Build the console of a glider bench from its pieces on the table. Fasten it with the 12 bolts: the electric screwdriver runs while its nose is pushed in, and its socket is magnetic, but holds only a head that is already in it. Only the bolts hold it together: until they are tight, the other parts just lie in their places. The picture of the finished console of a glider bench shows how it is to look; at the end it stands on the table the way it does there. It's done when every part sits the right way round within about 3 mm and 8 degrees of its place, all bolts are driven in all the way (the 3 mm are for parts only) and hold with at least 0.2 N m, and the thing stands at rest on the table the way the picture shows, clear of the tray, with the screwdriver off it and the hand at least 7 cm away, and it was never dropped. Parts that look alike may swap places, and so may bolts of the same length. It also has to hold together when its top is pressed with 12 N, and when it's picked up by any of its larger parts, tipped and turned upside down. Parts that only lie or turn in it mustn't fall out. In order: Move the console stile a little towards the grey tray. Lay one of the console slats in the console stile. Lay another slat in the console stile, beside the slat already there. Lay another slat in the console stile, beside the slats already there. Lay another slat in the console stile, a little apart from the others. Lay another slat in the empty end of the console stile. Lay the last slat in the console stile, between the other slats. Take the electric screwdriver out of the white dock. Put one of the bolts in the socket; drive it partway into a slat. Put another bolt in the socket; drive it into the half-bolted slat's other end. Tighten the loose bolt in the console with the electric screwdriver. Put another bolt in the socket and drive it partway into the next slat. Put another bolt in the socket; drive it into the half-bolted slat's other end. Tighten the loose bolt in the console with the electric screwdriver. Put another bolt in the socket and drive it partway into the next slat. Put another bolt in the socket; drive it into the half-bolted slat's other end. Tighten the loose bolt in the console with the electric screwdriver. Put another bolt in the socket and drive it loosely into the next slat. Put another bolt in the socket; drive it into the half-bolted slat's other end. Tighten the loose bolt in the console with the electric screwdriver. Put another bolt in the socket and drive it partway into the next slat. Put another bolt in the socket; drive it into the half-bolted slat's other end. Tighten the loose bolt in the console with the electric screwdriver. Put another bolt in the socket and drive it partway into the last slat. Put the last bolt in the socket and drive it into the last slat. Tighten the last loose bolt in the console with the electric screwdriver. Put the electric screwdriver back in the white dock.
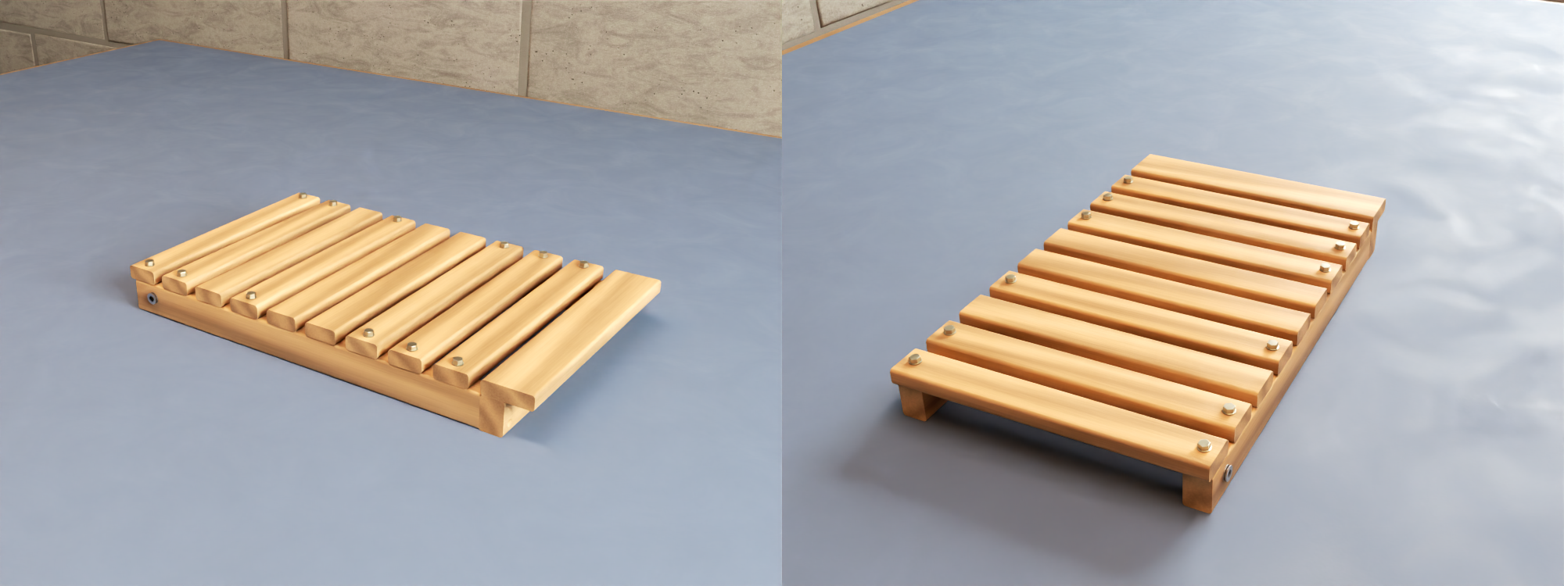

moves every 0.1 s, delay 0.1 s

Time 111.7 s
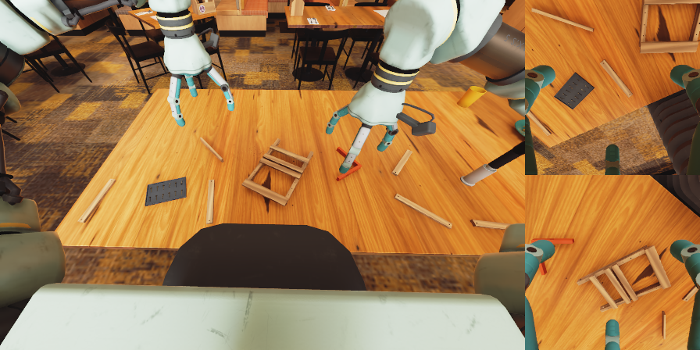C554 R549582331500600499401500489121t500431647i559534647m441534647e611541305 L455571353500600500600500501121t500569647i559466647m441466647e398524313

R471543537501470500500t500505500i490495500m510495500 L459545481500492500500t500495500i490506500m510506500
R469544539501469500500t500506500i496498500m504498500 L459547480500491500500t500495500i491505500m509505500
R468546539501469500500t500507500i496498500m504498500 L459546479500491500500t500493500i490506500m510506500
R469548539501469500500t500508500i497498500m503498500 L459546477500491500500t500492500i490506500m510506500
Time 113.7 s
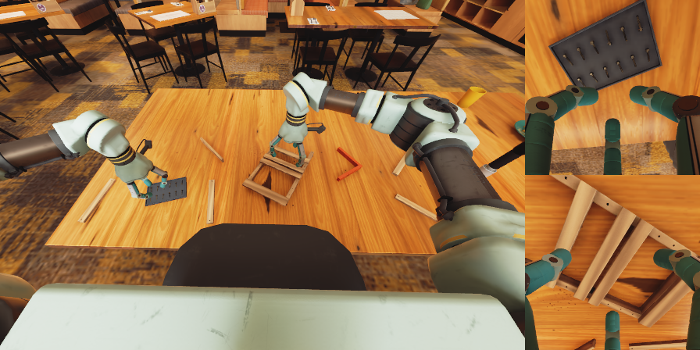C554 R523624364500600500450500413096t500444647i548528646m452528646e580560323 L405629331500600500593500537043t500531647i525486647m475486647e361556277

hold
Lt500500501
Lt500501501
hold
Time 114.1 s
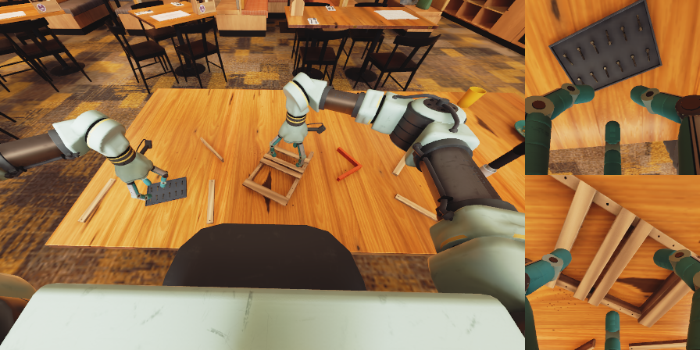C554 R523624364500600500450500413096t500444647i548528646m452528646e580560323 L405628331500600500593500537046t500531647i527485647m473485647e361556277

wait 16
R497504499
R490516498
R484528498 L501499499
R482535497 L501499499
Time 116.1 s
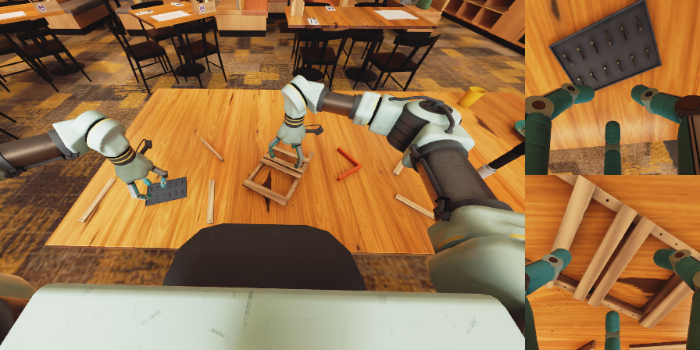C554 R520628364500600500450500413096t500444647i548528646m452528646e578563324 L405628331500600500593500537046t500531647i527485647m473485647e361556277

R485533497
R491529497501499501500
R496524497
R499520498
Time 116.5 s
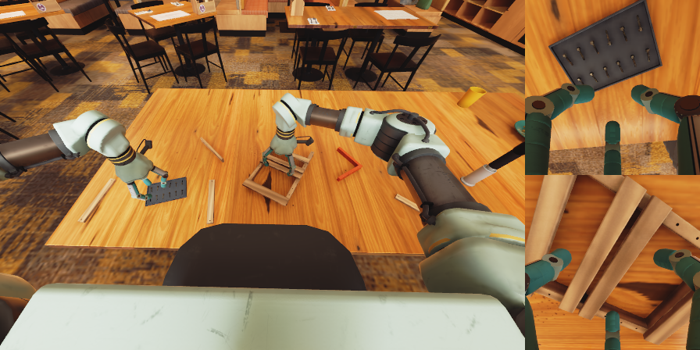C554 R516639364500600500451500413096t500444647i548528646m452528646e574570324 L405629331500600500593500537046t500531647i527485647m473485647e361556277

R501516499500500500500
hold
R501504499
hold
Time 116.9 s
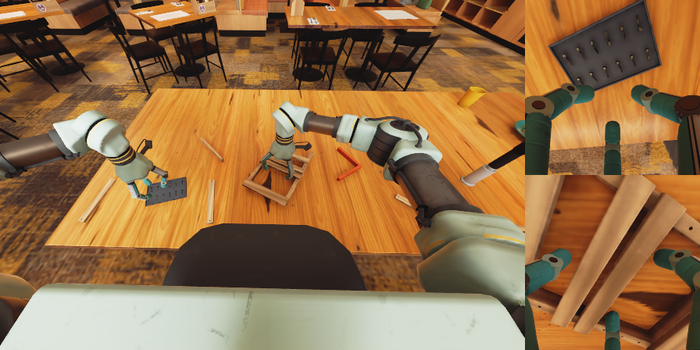C554 R516643364500600500451500413096t500444647i548528646m452528646e573572323 L405629331500600500593500537046t500531647i527485647m473485647e361556277

Rt500508500i493496500m507496500
Rt500512500i489494500m511494500
Rt500511500i489494500m511494500
Rt500511500i490494500m510494500
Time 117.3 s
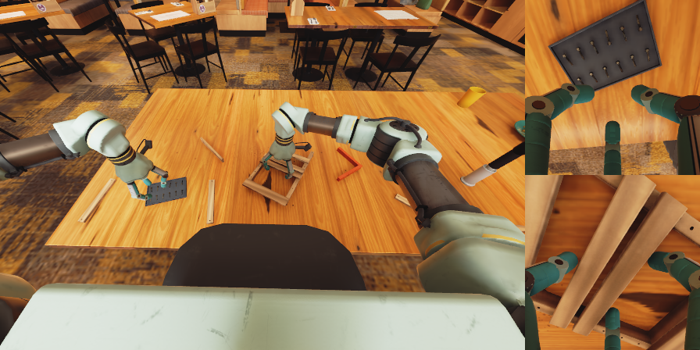C554 R516643364500600500451500413076t500453647i539523646m461523646e573573323 L405629331500600500593500537046t500531647i527485647m473485647e361556277

Rt500499499i490494500m510494500
Rt500502499i498498500m502498500
Rt500509498i494495498m506495498
Rt500516497i490492496m510493496
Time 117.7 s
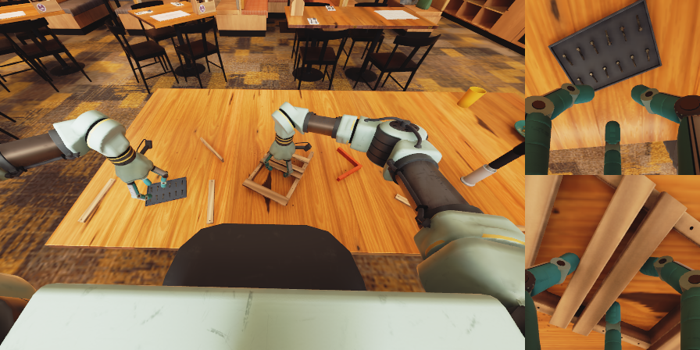C554 R516643364500600500451500413066t500454646i533520646m467520646e573573323 L405629331500600500593500537046t500531647i527485647m473485647e361556277

R501498499t500516497i489491496m511492496
Rt500519497i489489497m511490497
Ri492489498m507489498
Rt500517497i495489498m504489498
Ri496488498m503488498
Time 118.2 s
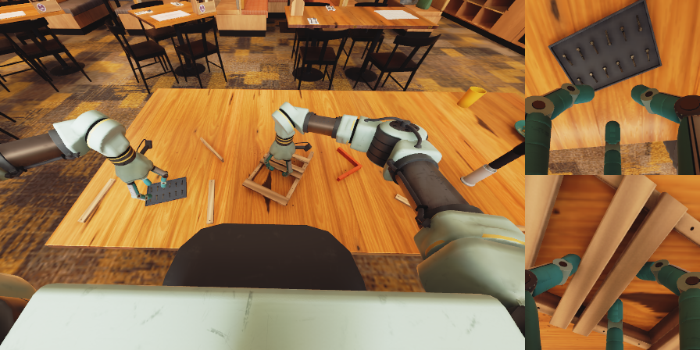C554 R516643364500600500451499413058t500455647i527519645m473519645e573573323 L405629331500600500593500537046t500531647i527485647m473485647e361556277

Ri496487497
Rm503487497
Ri497487497
R501496499m502487497
R501490499i498487497m501487498
R501481498
R501471497m501488498
R502464497i499487498m501488498
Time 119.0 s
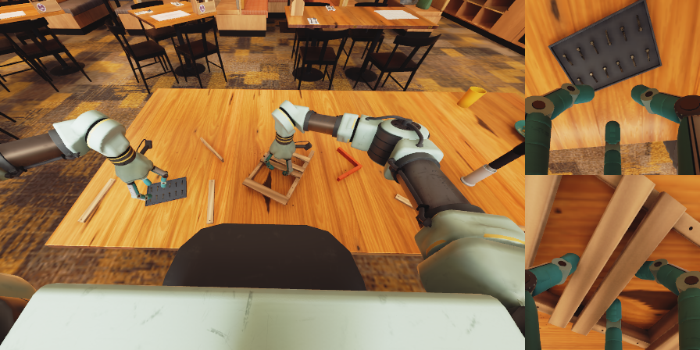C555 R516640363500600500451500413058t500454647i527518645m472518645e574570324 L405629331500600500593500537046t500531647i527485647m473485647e361556277

R501461499
R501467499
R500479499
Rt500519496
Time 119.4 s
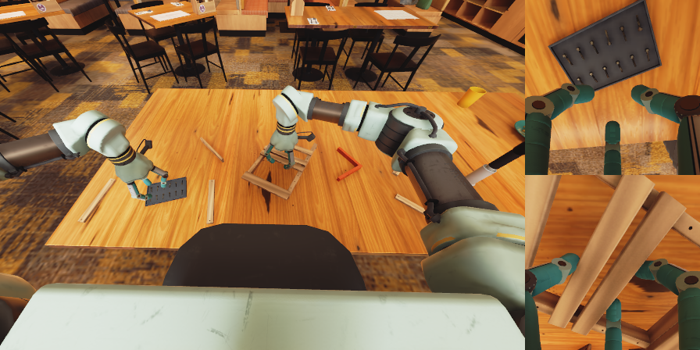C554 R516629363500600500451500413058t500454647i528518645m472518645e575563324 L405629331500600500593500537046t500531647i527485647m473485647e361556277

hold
hold
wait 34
R499498497500502500500
R493499489500508500500
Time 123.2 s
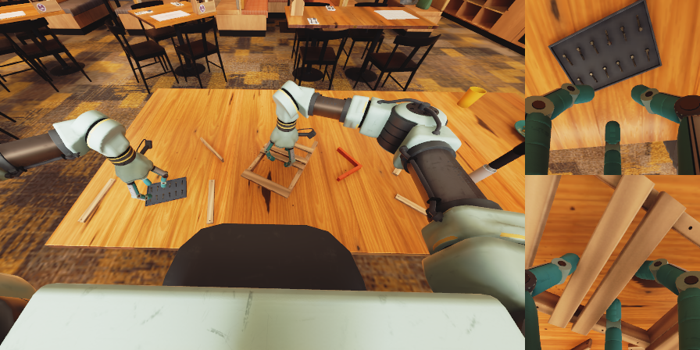C554 R516628363500600500450500413059t500454647i528518645m473518645e575563324 L405629331500600500593500537046t500531647i527485647m473485647e361556277

R486501480500515501500
R479503471500522501500
R476505466500527501500m500488498
R475504465500529500500
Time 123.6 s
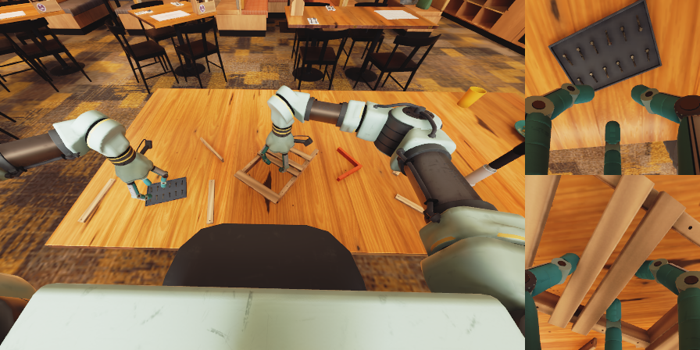C554 R510630356499600500433499426059t500454647i528518645m473518645e574566324 L405629331500600500593500537046t500531647i527485647m473485647e361556277

R476505466499528500500
R481512474499522500500i499488498e488523498
R487520482499515501500
R492524489500510501500
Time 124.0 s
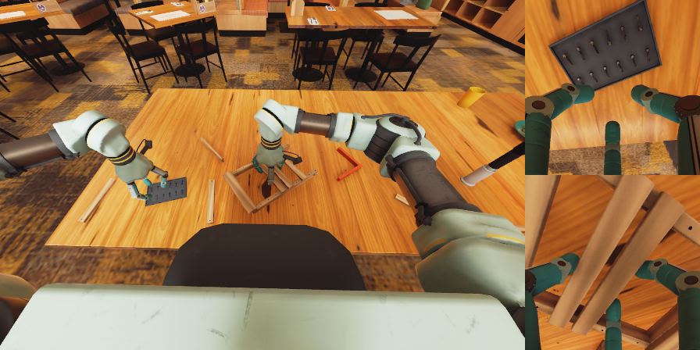C554 R503634347499600499415499447059t500454647i528518645m472517645e570573324 L405628331500600500593500537046t500531647i527485647m473485647e361556277

R495522491500507500500
R497517494
R499512496
R500509498
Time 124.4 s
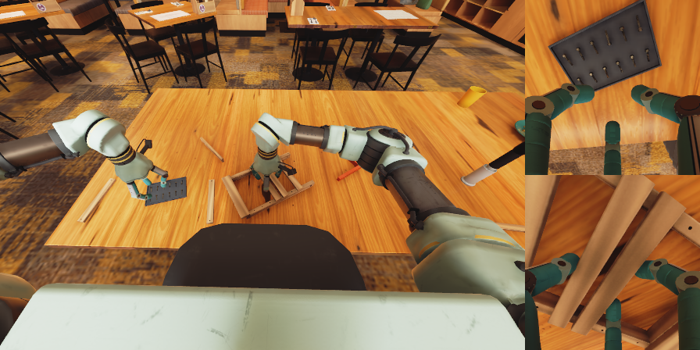C554 R501641345499600499412499452059t500454647i528518645m472517645e569579323 L405628331500600500593500537046t500531647i527485647m473485647e361556277

R501507499
hold
hold
hold
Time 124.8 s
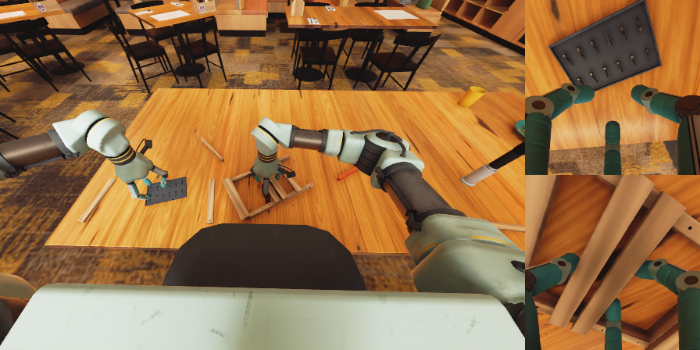C554 R501643345499600499412499452059t500454647i527518646m473518645e568580322 L405628331500600500593500537046t500531647i527485647m473485647e361556277

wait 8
R501499499t500513498i498495499m502495499
Rt500503500i500498500m500498500
Rt500499500i501500500m499500500
Rt500497500i503500500m497500500
Rt500497500i504501500m496501500
Rt500495500i507503500m493503500
Rt500488499i520510500m480510500
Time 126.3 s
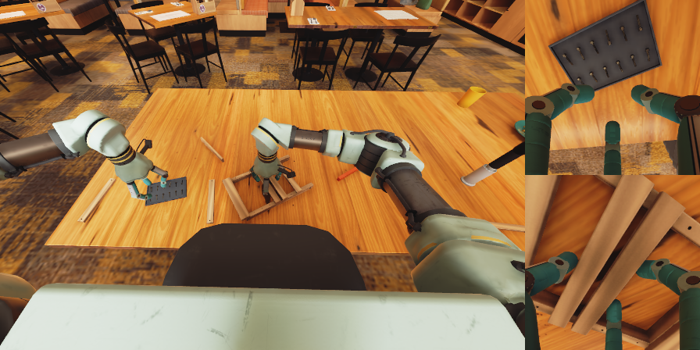C554 R501643345499600499412499452068t500449647i531520646m469520646e569580322 L405628331500600500593500537046t500531647i527485647m473485647e361556277

Rt500491500i518508501m482509501
Rt500497500i512505501m488506501
Rt500503500i504501500
Rm499500500
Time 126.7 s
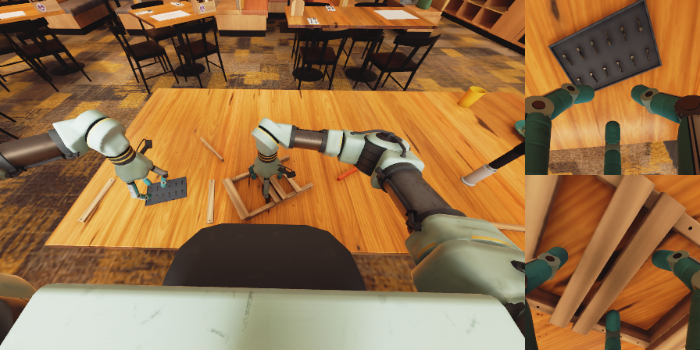C554 R501643345499600499412499452096t500443647i548528647m452528647e569580322 L405628331500600500593500537046t500531647i527485647m473485647e361556277

hold
R500493499
R499478499
R503464498t500505500i495497500m505497500
R520459495t500511500i490494500m510494500
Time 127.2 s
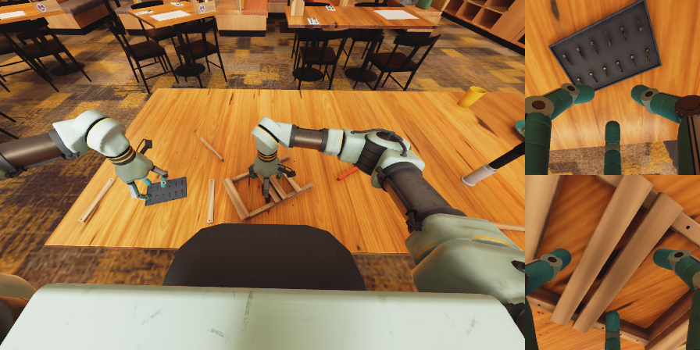C554 R501638345499600500412499452094t500445647i547527647m452528647e569577323 L405628331500600500593500537046t500531647i527485647m473485647e361556277

R540464491t500511500i490494500m510494500
R558476488t500511500i490494500m510494500
R567487487t500511500i490494500m510494500
R571496488500500500500t500512500i489494500m510494500
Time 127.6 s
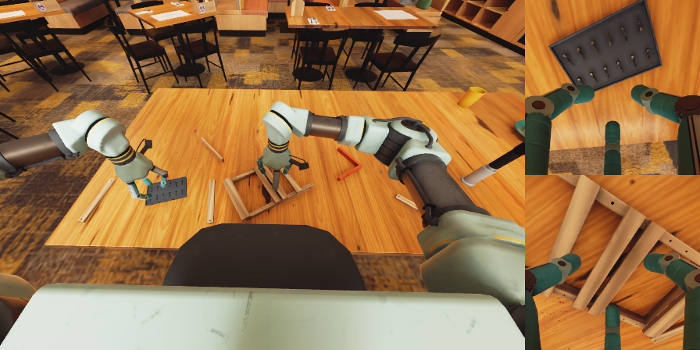C554 R514629342499600500412499452069t500458647i537521647m463521647e585570320 L405628331500600500593500537046t500531647i527485647m473485647e361556277

R571501489t500502499i497498499m503498499
R570502487t500511497i486492496m514492496
R570501485t500521493i475486489m526485489
R570499484t500529488i466481480m534480480
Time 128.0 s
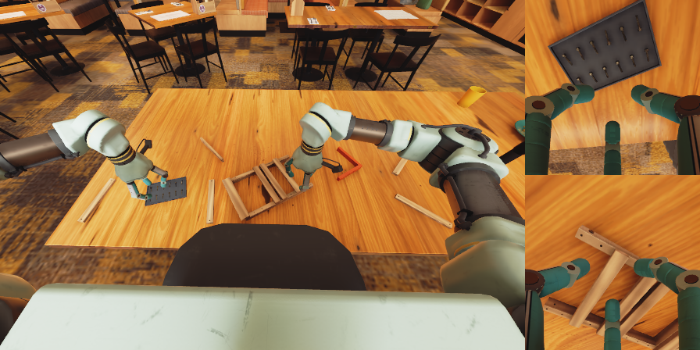C554 R540629338499600500412499452031t500474644i519511643m480511643e605569309 L405628331500600500593500537046t500531647i527485647m473485647e361556277

R570499484t500495503i508505504m493504504
R571498485t500484507i519511510
R571498485
R573497486
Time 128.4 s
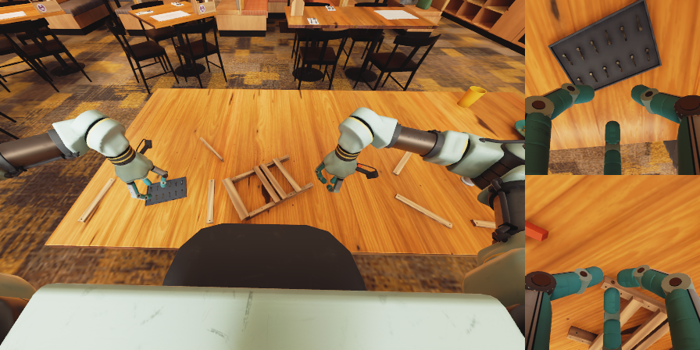C554 R564629333499600500412499452040t500471647i524514646m476513646e622566294 L405628331500600500593500537046t500531647i527485647m473485647e361556277

R572497486
R570497486
R562497487
R547498490500500499500
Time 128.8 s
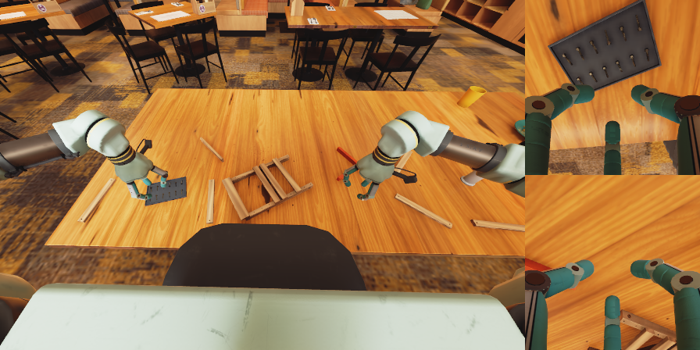C554 R584628330499600500412499452045t500469647i526515647m474515647e634563276 L405628331500600500593500537046t500531647i527485647m473485647e361556277

R531498493
R515499496
R506499498
hold
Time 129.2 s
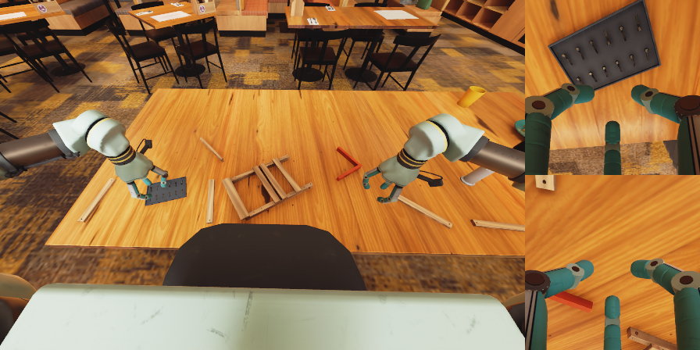C554 R594628328499600500412499452045t500469647i526515647m474515647e636561271 L405628331500600500593500537046t500531647i527485647m473485647e360556278

hold
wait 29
Lt500502500i502499500m498499500
Lt500513503i511493503m488493503
Lt500528504i527484504m473484504
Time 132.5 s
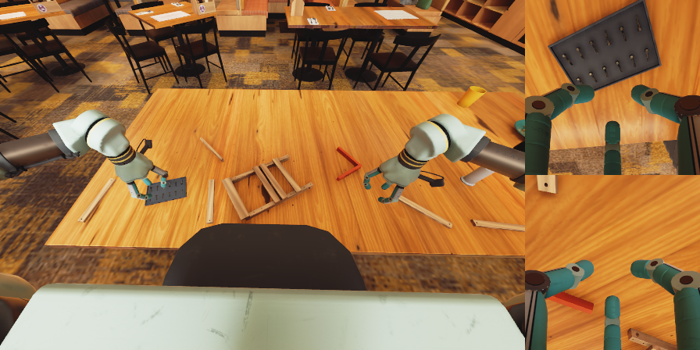C554 R595628328500600500412500452045t500469647i526515647m474515647e636561271 L405628331500600500593500537048t500532647i528484647m472484647e361556278

Lt500542501i535480501m465480501
Lt500536497i533481497m467481497
Lm480488495
Lt500510497i510494497
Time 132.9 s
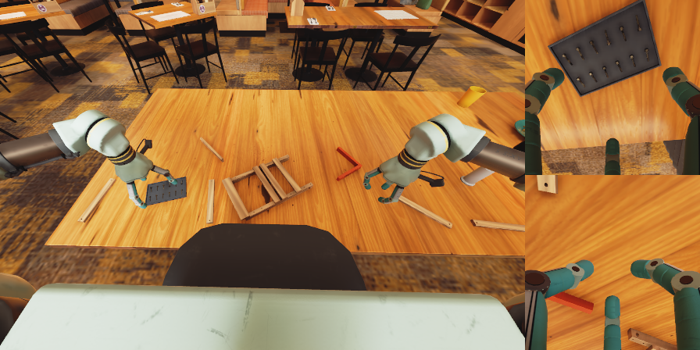C554 R595628328500600500412500452045t500469647i526515647m474515647e636561271 L405628331500600500593500537141t500579648i568461648m432461648e361556278

hold
hold
Lt500500499
Lt500499500
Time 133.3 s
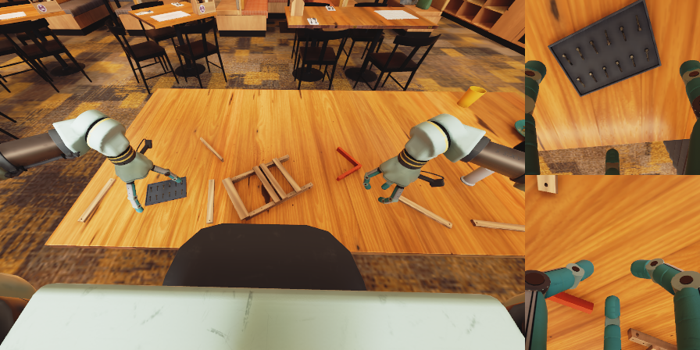C554 R595628328500600500412500452045t500469647i526515647m474515647e636561271 L405628331500600500593500537142t500582646i571459647m429459646e361556278

hold
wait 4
L508500500501501500500t500491500i493504499m508505500
L522502501501504500500t500488500i490506499m511507500
L539505502500506500500t500489500i491505499m510506500
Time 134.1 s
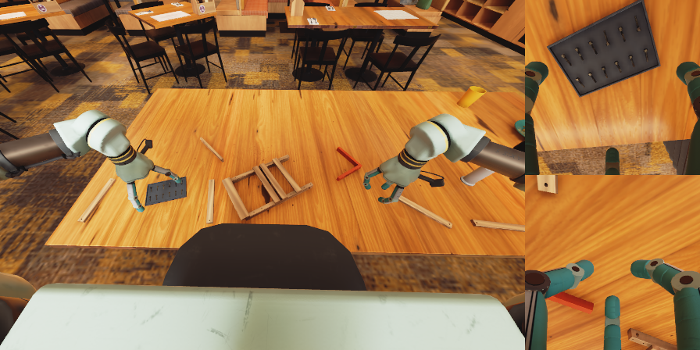C554 R595628328500600500412500452045t500469647i526515647m474515647e636561271 L407629331500600500593500536131t500574647i564463647m437463647e361557279

L553507503500509500500t500492500i491505500m510506500
L561509504500510500500t500494500i490506500m510506500
L565511505500511500500t500495500i490506500m510506500
L566510506500510500500t500495500i490506500m510506500
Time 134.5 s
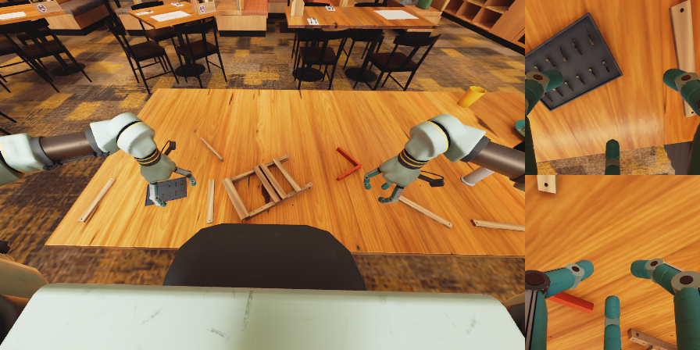C554 R595628328500600500412500452045t500469647i526515647m474515647e636561271 L429632333500600500597500524104t500564647i551470647m450471647e369560293

L565507506500510499500t500493500i490506500m510506500
L558504506500509499500t500492500i490506500m510506500
L546502504500507499500t500491500i490506498m510506496
L530501502501505500500t500491500i490506494m511506492
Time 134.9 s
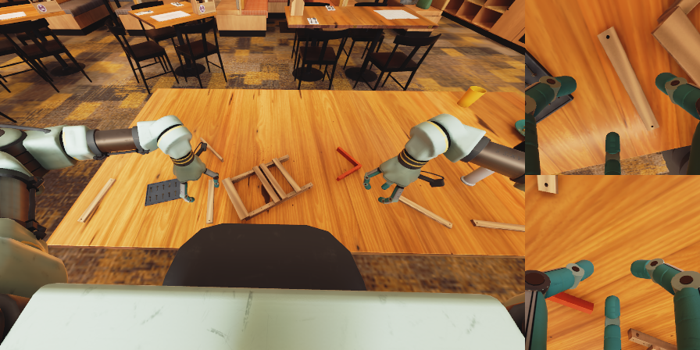C554 R595628327500600500412500452045t500469647i526515647m474515647e636561271 L447634335500600500599500514078t500554647i539478646m463479645e382563306

L515500500t500492499i490506490m511506487
Lt500492499i490506488m506503492
R499498499 Lt500489493i496502494m503502494
Lt500488491i497502496m502501498
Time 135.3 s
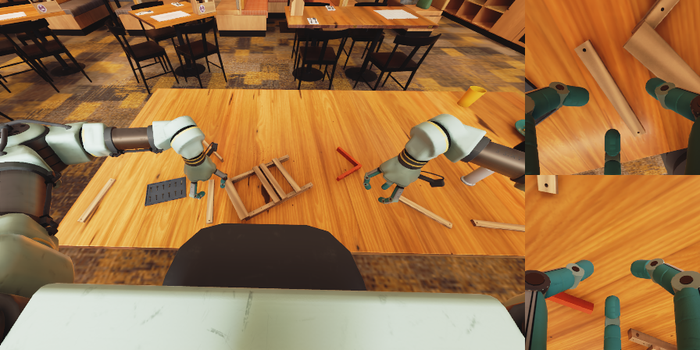C554 R595628327500600500412500452045t500469647i526515647m474515647e636561271 L450634335500600500599500513057t500544645i528484634m471484634e385563309

Lt500488488m502501498
Lt500490495i495503496m505503497
Lt500490500i486507493m513508493
Lt500486497i480511488m520511488
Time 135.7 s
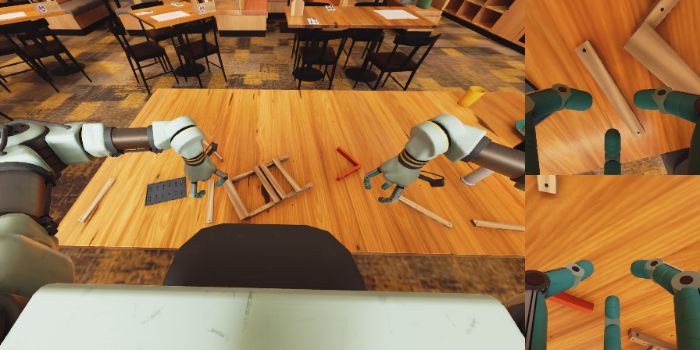C554 R595628327500600500412500452045t500469647i526515647m474515647e636561271 L450634335500600501599500513038t500529636i523487630m477487630e385563309

Lt500488494i484509491m515509491
Lt500508499i511494506m489494506
Lt500512501
Lt500510501m485491508
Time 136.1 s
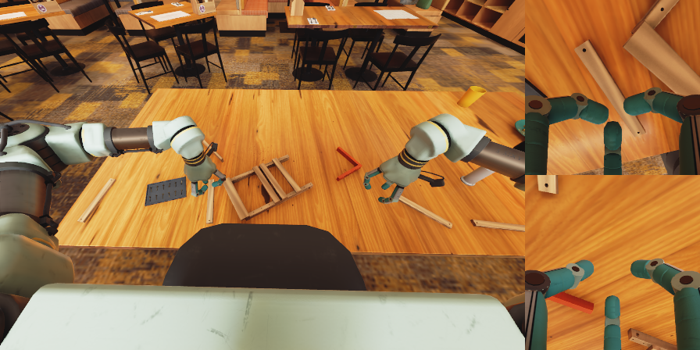C554 R595628328500600500412500452045t500469647i526515647m474515647e636561271 L450634335500600500599500513034t500528634i520488630m480489630e385563309

hold
hold
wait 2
L499503497
L496514491
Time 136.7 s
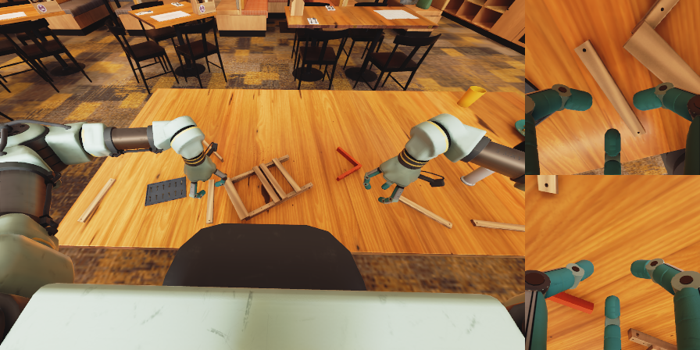C554 R595628328500600500412500452045t500469647i526515647m474515647e636561271 L450634335500600501599500513046t500531633i527485633m473485633e385563309

L493525485499500499500
L491529483
L492527485
L495521490
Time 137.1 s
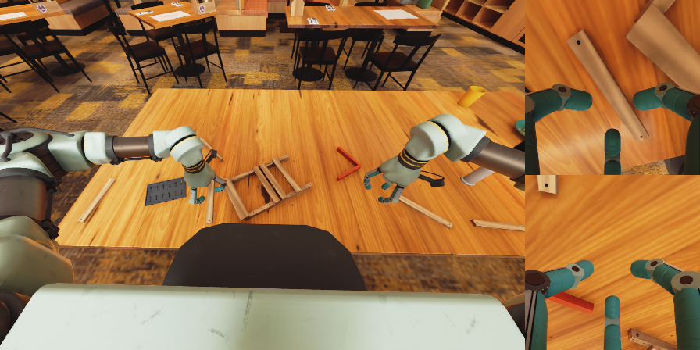C554 R595628328500600500412500452045t500469647i526515647m474515647e636561271 L448642331501600500599499513046t500531633i527485633m473485633e383569306

L498517494
L500514498
L500513499
hold
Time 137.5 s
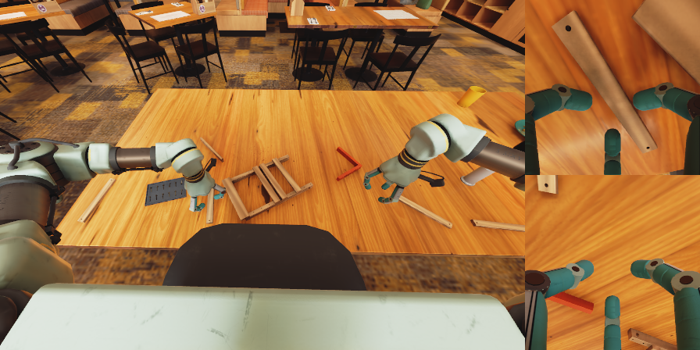C554 R595628328500600500412500452045t500469647i526515647m474515647e636561271 L447648330501600500599499513046t500531633i527485633m473485633e383572305

L499504499
hold
hold
Li498501500m501501500
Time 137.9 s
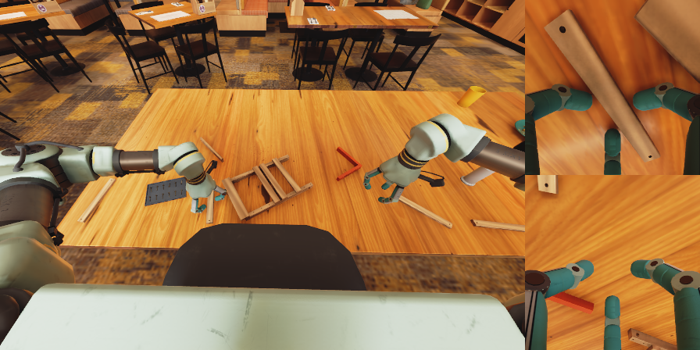C554 R595628328500600500412500452045t500469647i526515647m474515647e636561271 L447650330501600500599499513045t500531633i526485633m473485633e383573305

Lt500491500i491505500m509505500
Lt500489500i490506500m510506500
Lt500494500i495503500m506503500
Lt500502500i496503500m505502500
Lt500500498i498502498m502502498
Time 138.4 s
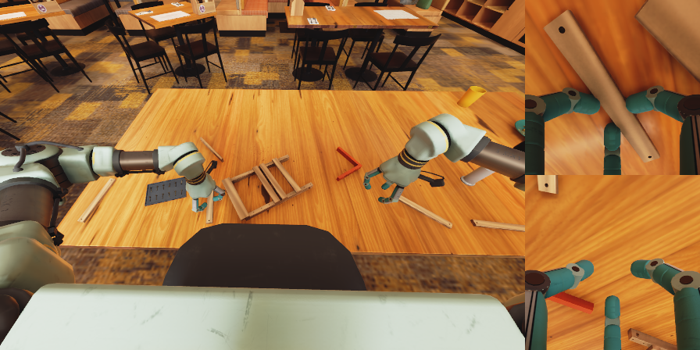C554 R595628328500600500412500452045t500469647i526515647m474515647e636561271 L447650330501600500599499513029t500524634i519489633m481488633e383573305

Lt500497498i496503497m504503497
Lt500496498
Lt500495498i496503498m503503498
hold
hold
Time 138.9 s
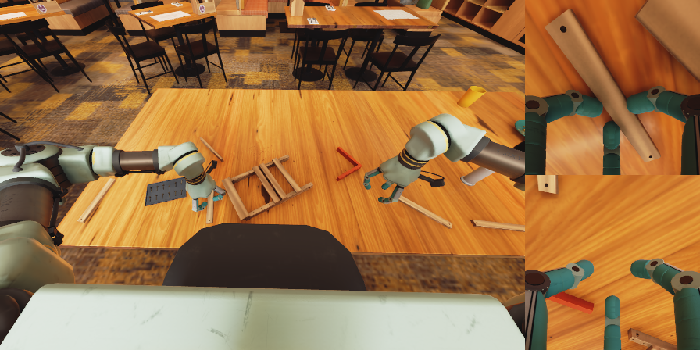C554 R595628328500600500412500452045t500469647i526515647m474515647e636561271 L447650330501600500599499513025t500524632i515490631m484490631e383573305

L500495499i499503499
L501489499
L501481499
L499473499m501503499
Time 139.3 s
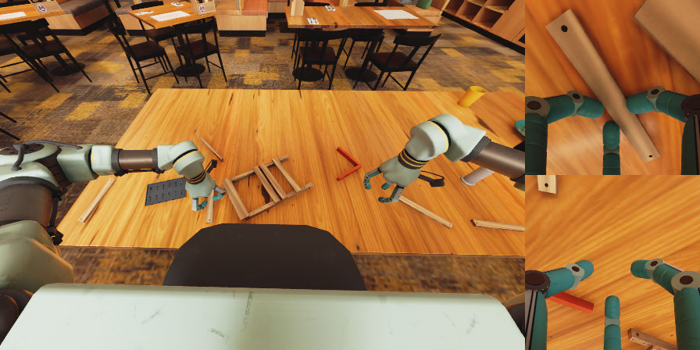C554 R595628328500600500412500452045t500469647i526515647m474515647e636561271 L447647329501600500599499513024t500524633i515490631m485490631e383571305

L498468499
L498467499
L498474499i500504499
hold
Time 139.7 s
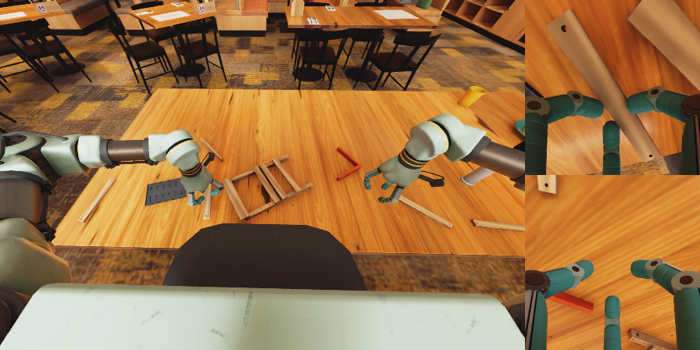C554 R595628328500600500412500452045t500469647i526515647m474515647e636561271 L447638329501600500599499513024t500524633i515490631m485490631e382565305

hold
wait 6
Lt500495497m500503499
Li501504500
Lm500503500
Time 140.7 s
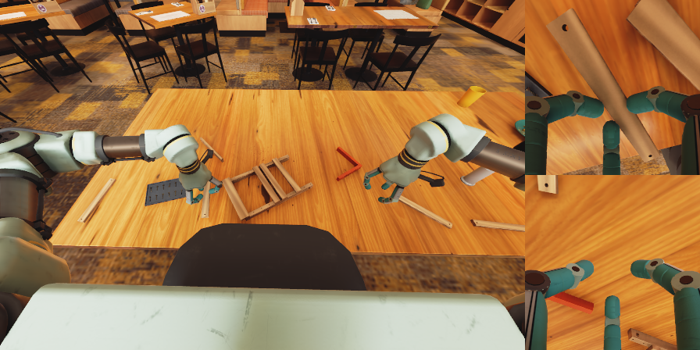C554 R595628328500600500412500452045t500469647i526515647m474515647e636561271 L447636329501600500599499513024t500524633i515490632m485490631e381565305

hold
hold
hold
hold
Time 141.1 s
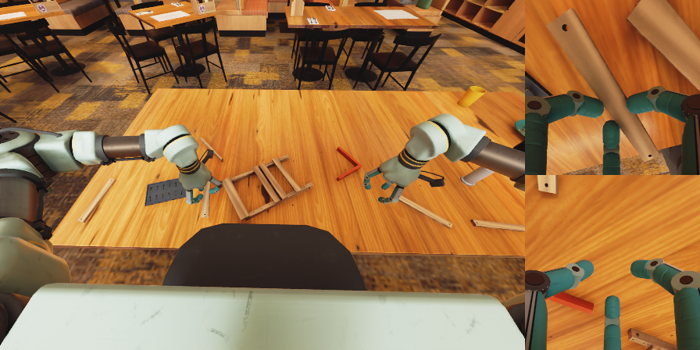C554 R595628328500600500412500452045t500469647i526515647m474515647e636561271 L447636329501600500599499513024t500524633i515490632m485490632e381565305

hold
hold
Lm499504499
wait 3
Lm500503499
